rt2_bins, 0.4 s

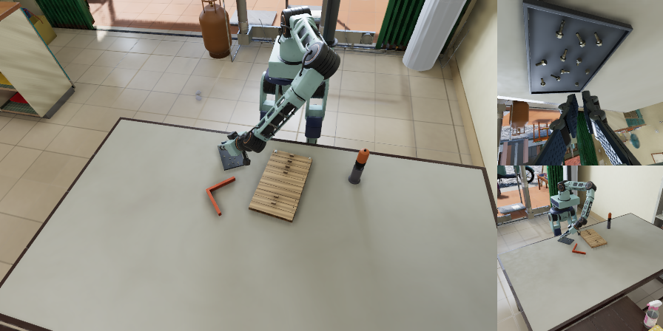R 409 -255 44, -39 -65 -65, 86 -52 -1, 11. Base. Camera 1201 130 1025, -57 -20 -80, -23 97 -8

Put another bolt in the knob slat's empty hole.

0 129 129 114 108 140 128 234 128 128 128
